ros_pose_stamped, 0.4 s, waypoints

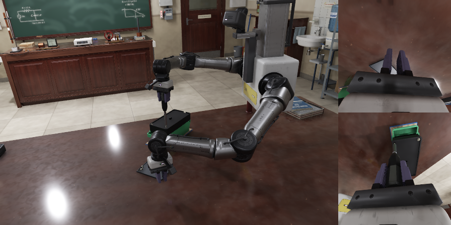R 571 57 293, 0 0 -100, 79 -61 0, 29. L 613 447 87, 0 2 -100, 96 28 0, 15. Base. Camera 592 1327 779, -3 -91 -41, -100 6 -6
right_pose: {position: {x: 0.5707, y: 0.0573, z: 0.2933}, orientation: {x: 0.896, y: 0.443, z: -0.001, w: 0.000}}
right_gripper: {position: 0.0291}
left_pose: {position: {x: 0.6128, y: 0.4466, z: 0.0871}, orientation: {x: -0.599, y: -0.801, z: -0.006, w: 0.004}}
left_gripper: {position: 0.0150}
base: {forward: 0.0000, left: 0.0000, turn_left: 0.000}

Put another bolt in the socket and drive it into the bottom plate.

right_pose: {position: {x: 0.5708, y: 0.0573, z: 0.2943}, orientation: {x: 0.895, y: 0.447, z: -0.001, w: 0.000}}
right_gripper: {position: 0.0003}
left_pose: {position: {x: 0.6129, y: 0.4463, z: 0.0875}, orientation: {x: -0.600, y: -0.800, z: -0.007, w: 0.004}}
left_gripper: {position: 0.0168}
